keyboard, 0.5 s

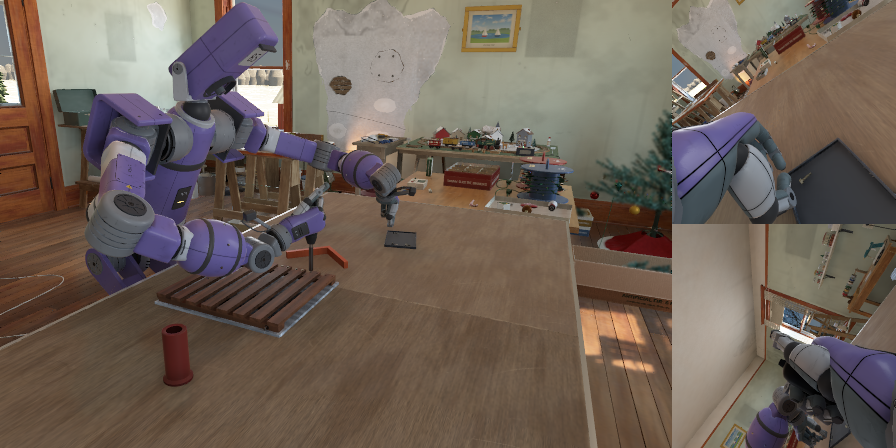R -48 273 1120, 13 -34 93, 97 -15 -19, 0, tips 67 95 79, 21 35 77, 6 29 63, -11 27 58. L 190 449 1460, 2 99 10, -20 11 -97, 0, tips 18 -36 106, 18 -58 108, 6 -43 74, -10 -40 66. Base. Camera 1237, 1 29 96, 100 -2 0

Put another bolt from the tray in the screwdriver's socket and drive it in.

R> f2
